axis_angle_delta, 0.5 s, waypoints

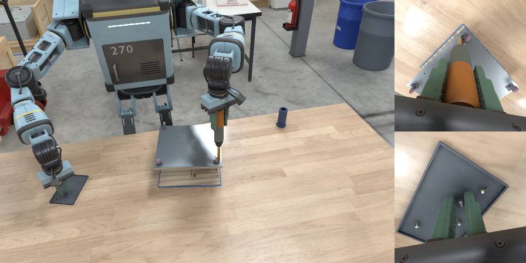R 555 -337 16, -1 0 -100, 45 -89 0, 13. L 624 259 286, 1 0 -100, 38 -93 0, 34. Base. Camera 1445 56 927, -77 12 -62, 18 98 -4

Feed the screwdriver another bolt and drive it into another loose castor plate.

right position: -1.1 -0.7 0.1; rotation: -0.20 -0.59 0.78 0.1
left position: 0.0 0.0 -0.5; rotation: -0.33 0.94 -0.10 0.5; gripper: 0.1
base: 0.0 0.0 0.0
